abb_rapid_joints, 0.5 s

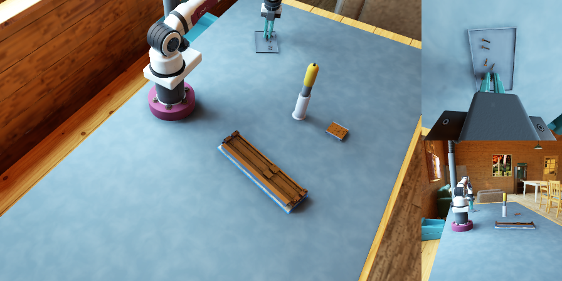R joints -78 70 48 -21 73 125, 114 542 20, 0 0 -100, -92 -39 0, 8. Camera 606 -670 946, -33 51 -80, 84 55 0
MoveAbsJ [-78.2,69.8,47.8,-20.5,73.4,124.5], vmax, fine, tool0;
g_MoveTo 7.8;

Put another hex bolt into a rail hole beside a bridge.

MoveAbsJ [-78.2,70.4,47.6,-20.3,72.8,124.7], vmax, fine, tool0;
g_MoveTo 0.0;
